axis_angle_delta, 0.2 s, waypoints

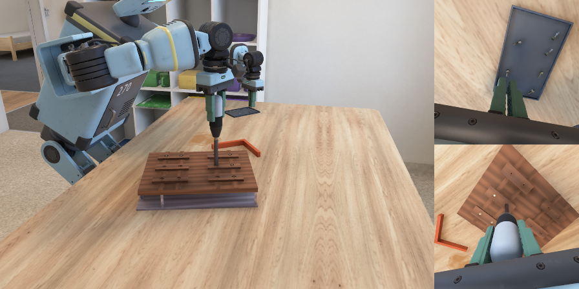R 528 -316 978, 0 0 -100, -34 -94 0, 36. L 506 413 803, 0 0 -100, -72 70 0, 5. Base. Camera 779 -1251 1286, -24 89 -38, 97 25 -1

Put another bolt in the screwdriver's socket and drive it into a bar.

right position: 0.0 0.0 -0.5; rotation: 0.42 0.90 -0.15 0.2; gripper: 0.1
left position: 0.0 -0.1 -1.3; rotation: 0.00 0.00 -1.00 1.5; gripper: 0.7
base: 0.0 0.0 0.0
